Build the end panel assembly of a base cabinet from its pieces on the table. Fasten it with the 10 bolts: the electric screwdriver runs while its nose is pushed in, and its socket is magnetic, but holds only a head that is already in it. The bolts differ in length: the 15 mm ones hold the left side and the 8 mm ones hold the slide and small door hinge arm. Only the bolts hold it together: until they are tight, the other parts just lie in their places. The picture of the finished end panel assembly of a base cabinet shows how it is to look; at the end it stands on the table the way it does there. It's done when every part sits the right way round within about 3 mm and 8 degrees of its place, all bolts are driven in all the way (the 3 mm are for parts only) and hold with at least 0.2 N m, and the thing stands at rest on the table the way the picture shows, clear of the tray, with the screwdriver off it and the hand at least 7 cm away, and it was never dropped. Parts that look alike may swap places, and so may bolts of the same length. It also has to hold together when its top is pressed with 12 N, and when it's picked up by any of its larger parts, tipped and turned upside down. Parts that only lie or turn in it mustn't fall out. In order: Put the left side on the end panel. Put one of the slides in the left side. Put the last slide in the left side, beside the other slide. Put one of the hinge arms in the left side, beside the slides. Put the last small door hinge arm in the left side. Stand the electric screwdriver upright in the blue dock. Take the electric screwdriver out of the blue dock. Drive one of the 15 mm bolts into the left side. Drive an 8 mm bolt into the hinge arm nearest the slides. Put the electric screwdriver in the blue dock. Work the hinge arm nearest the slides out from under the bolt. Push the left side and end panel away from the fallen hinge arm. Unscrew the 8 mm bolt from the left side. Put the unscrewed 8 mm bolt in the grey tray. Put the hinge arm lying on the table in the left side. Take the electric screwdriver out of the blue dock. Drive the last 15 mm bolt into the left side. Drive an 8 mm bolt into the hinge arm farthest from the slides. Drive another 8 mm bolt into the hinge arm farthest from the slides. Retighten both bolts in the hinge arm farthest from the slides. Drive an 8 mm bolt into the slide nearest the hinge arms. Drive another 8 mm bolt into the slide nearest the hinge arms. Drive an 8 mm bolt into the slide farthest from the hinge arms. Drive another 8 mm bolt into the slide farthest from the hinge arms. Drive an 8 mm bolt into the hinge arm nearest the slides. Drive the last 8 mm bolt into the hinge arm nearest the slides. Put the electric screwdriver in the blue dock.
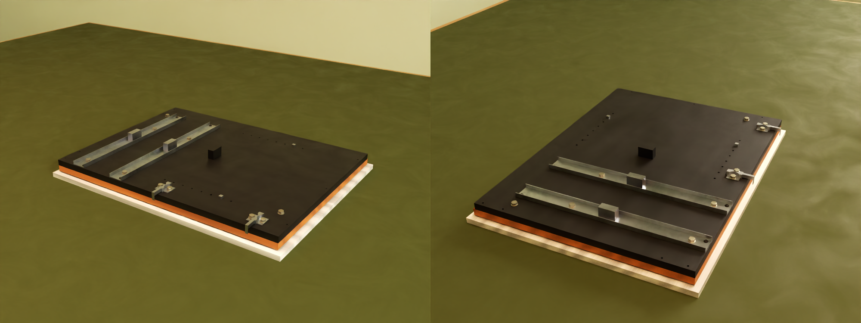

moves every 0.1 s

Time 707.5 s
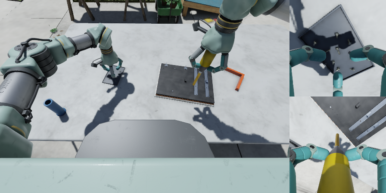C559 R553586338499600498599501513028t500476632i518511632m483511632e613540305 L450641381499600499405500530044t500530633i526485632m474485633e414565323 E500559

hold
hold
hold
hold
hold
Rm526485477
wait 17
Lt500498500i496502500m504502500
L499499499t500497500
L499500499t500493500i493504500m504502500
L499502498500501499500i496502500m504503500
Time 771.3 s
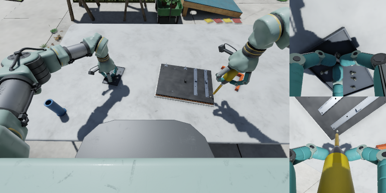C559 R587608340499600499598501521028t500476632i518511632m483511632e630550284 L445648376499600500404500527008t500512633i510494633m489494633e407570319 E500559

Rt501520486 L499502499
Rt501520486 L499502499
Rt501520486 L499502499
Rt501520486 L499502499
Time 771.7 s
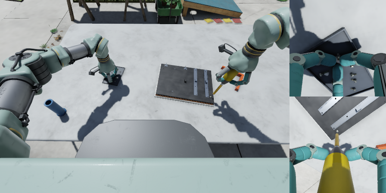C559 R587608340499600499598501521028t500476632i518511632m483511632e630550284 L445649376499600500404500527008t500512633i510494633m489494633e407571319 E500559

Rt501520486
Rt501520486
Rt501520486
Rt501520486 L499499499
Rt501520486
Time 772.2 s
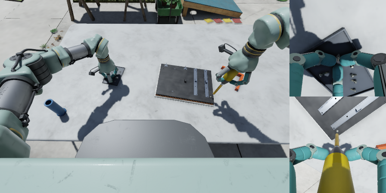C559 R587609340499600499598501521028t500476632i518511632m483511632e630550284 L445650376499600500404500527008t500512632i511494632m489494632e407571319 E500559

Rt501520486 Li501499500
Rt501520486
Rt501520486
Rt501520486
Rt501520486
Rt501520486 Lt500499500i499501500m501501500
Rt501520486 Lt500495500i496502500m504502500
Rt501520486
Rt501520486 Lt500495500i496502500m504502500
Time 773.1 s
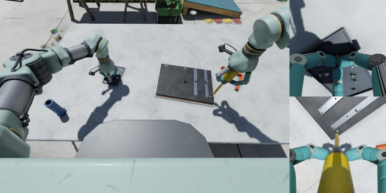C559 R587608340499600499598501521028t500476632i518511632m483511632e630550284 L445650376499600500404500527002t500509632i509495632m492495632e407571319 E500559

Rt501520486 Lt500495500i496502500m504502500
Rt501520486 Li496503500m504503500
Rt501520486 Lt500499499i498501498m502501498
Rt501520486 Lt500497496i496503495m504503495
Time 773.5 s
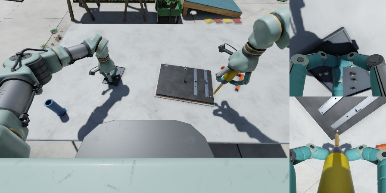C559 R587608340499600499598501521028t500476632i518511632m483511632e630550284 L445649376499600500404500527000t500507633i507495633m493496633e407571319 E500559

Rt501520486 Lt500497496
Rt501520486 Lt500496497i494504496m506504496
Rt501520486 Lt500496498i495504497
Rt501520486
Rt501520486
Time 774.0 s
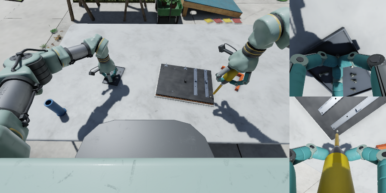C559 R587608340499600499598501521028t500476632i518511632m483511632e630550284 L445650376499600500404500527000t500507633i507496633m493496633e407571319 E500559

Rt501520486m523487480
Rt501520486
Rt501520486
Ri473483475
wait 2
Rt501520486i473483474
Rt501520486
Rt501520486
Rt501520486
Rt501520486
Rt501520486
Rt501520486
Rt501520486
R495496499500501500500t501520486 L499498498
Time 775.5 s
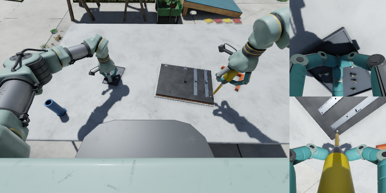C559 R587608340499600499598501521028t500476632i518511632m483511632e630550284 L445649376499600500404500527000t500507633i507496633m493496633e407571319 E500559

R490495500500502501500t501520486 L499496498
R480492502499504502500t501520486 L499493499
R470489503499507503500t501520486 L499488499i494504496
R458485505499510504500t501520486 L499479499
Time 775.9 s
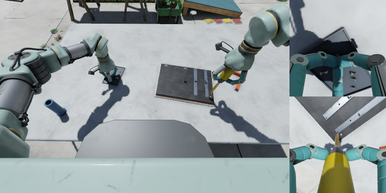C559 R583607341497600499598503518028t500476632i518511632m483511632e629550286 L444648376499600500404499527000t500507633i507496633m493496633e407571319 E500559

R447481507498513505500t501520486 L499472498500501499500
R439478508498514506500t501520486 L500465498500504498500
R434476508497515507500t501520486 L501462497500509497500
R432475509497516507500t501520486 L505464495502518495500
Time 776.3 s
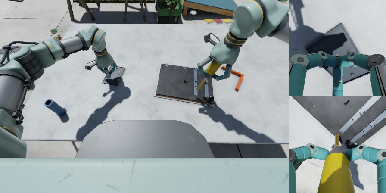C559 R566602343492600497600509504028t500476632i518511632m483511632e622550296 L445639375501600500404501530000t500508633i507496633m493496633e404565319 E500559

R431475510497516507500t501520486 L509468492503528493500
R431475511497517507500t501520486 L512475489505539490500
R431475512496516507500t501520486 L516481487508549488500
R431476512496516507500 L518488485511555487500
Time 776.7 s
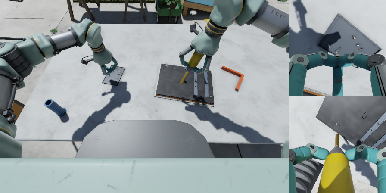C559 R543594347483598496597516484028t500476632i518511632m483511632e610550307 L449631373512599503425507566000t500508633i507496633m493496633e399561317 E500559

R430477510496516507500m522486481 L521491484513559486500
R430477510496516507500e449505533 L521493484516560486500t500496498
R430478509495516507500t501520486 L521493485519561487500i494504495
R432479509495516507500 L522493485522560487500
